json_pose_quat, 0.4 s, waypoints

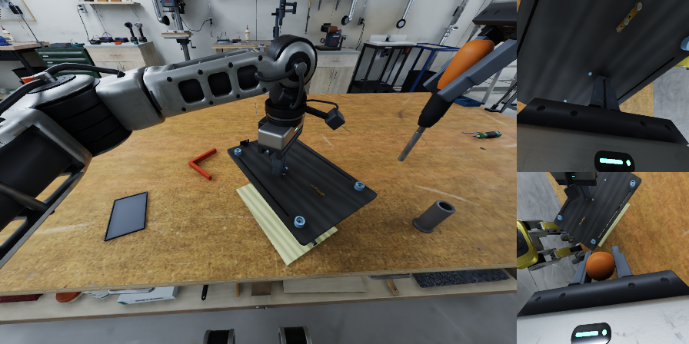R 396 -294 366, 12 48 -87, 97 -24 0, 34. L 416 -59 187, 0 0 -100, -85 52 0, 2. Base. Head -2 42. Camera 124 -3 445, 74 -3 -67, -3 -100 0
{"right": {"position": [0.396, -0.294, 0.366], "rotation": [0.159, -0.762, -0.595, -0.200], "gripper": 0.034}, "left": {"position": [0.416, -0.059, 0.187], "rotation": [0.000, -0.489, 0.872, 0.000], "gripper": 0.002}, "base": [0.000, 0.000, 0.000], "head": [-0.034, 0.734]}

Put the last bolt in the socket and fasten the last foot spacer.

{"right": {"position": [0.396, -0.294, 0.367], "gripper": 0.025}, "left": {"position": [0.416, -0.059, 0.198], "rotation": [-0.002, -0.493, 0.870, -0.006], "gripper": 0.000}, "head": [-0.035, 0.734]}
